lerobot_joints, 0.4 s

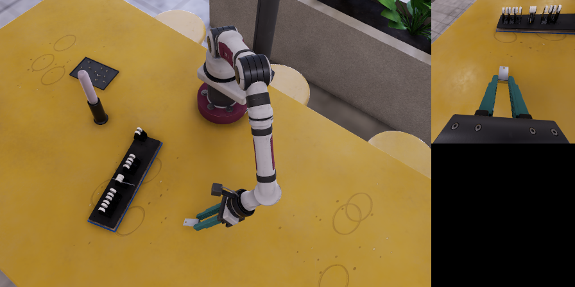R joints -51 53 90 -69 69 -45, 391 223 825, 43 -52 -74, -88 -43 -21, 23. Camera 673 495 1875, -41 -32 -85, -62 79 0
{"j1.pos": -50.9, "j2.pos": 52.7, "j3.pos": 89.9, "j4.pos": -69.4, "j5.pos": 69.5, "j6.pos": -45.1, "grip.pos": 29}

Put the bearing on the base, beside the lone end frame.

{"j1.pos": -51.8, "j2.pos": 51.8, "j3.pos": 88.4, "j4.pos": -72.3, "j5.pos": 76.1, "j6.pos": -21.6, "grip.pos": 24}
